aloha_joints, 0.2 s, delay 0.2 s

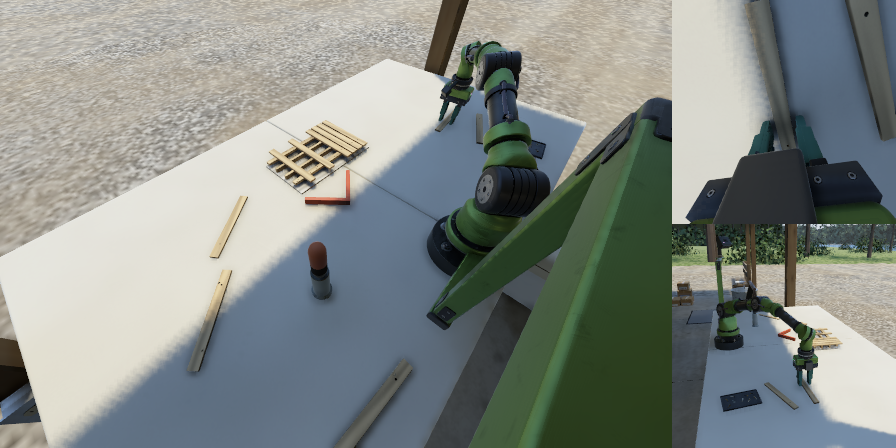R joints 57 69 -9 39 -17 87 -1, 305 -518 779, -1 0 -100, -100 -6 1, 34. Camera 29 445 1297, 40 -44 -80, -74 -67 0
[0.987, 1.202, -0.154, 0.674, -0.291, 1.518, -0.015, 0.36]

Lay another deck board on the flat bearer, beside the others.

[0.987, 1.210, -0.152, 0.673, -0.287, 1.505, -0.010, 0.36]
